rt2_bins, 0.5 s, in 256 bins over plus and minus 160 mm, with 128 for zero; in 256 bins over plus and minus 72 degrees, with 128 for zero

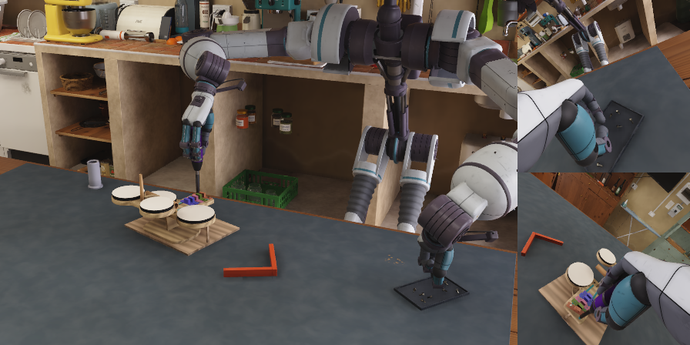R 617 -405 964, 4 -4 -100, 100 4 4, 24, tips 21 36 153, 33 79 154, 10 82 154. L 731 305 789, -4 2 -100, 91 41 -3, 0, tips 24 -45 133, 27 -72 136, 9 -54 93. Base. Camera 2017 472 1547, -84 -41 -37, -44 90 0

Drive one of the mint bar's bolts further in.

0 128 127 128 128 128 163 236 128 128 128 128 128 128 128 128 128 128 128 128 128 128 128 255 128 128 128 128 128 128 128 128 128 128 128 128
